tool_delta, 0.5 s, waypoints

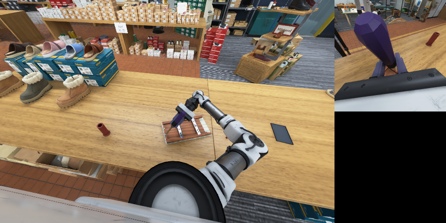R 40 543 361, -68 35 -65, -74 -31 60, 27. Base. Head 9 50. Camera 696, 0 77 64, 100 0 0

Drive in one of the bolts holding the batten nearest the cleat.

R517484468493472536473 B500500500
